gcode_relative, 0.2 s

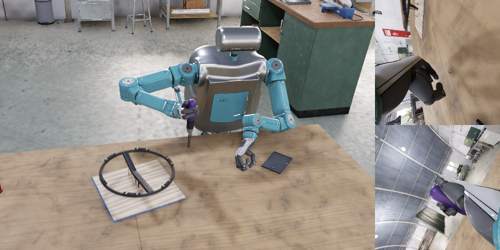R 601 -297 367, 53 74 40, 80 -60 5, 0, tips 67 95 78, 21 30 76, 5 28 63. L 598 -56 28, 57 28 -77, -35 93 8, 4, tips 17 -33 107, 18 -61 108, 6 -44 74. Base. Camera 1848 -733 1093, -82 25 -52, 26 97 5

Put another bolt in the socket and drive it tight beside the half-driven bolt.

T1 G91 G1 X-0.1 Y0.1 Z-0.4 A0.1 B0.2 C0.0 S0.0
T2 G91 G1 X-0.6 Y-1.2 Z-4.1 A-3.6 B7.4 C-0.9 S3.4
